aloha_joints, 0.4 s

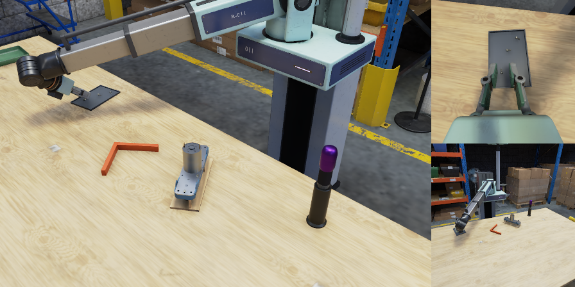R joints 34 77 175 176 -34 -111 -48, 539 -477 35, -73 -14 -67, -20 98 0, 23. Torso joints 640. Base. Camera 1170 742 753, -59 -56 -58, -69 73 0
[0.595, 1.345, 0.175, 0.176, -0.601, -1.939, -0.842, 0.24, 0.640, 0.000, 0.000, 0.000]

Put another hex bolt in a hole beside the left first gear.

[0.592, 1.336, 0.176, 0.177, -0.623, -1.932, -0.850, 0.24, 0.640, 0.000, 0.000, 0.000]
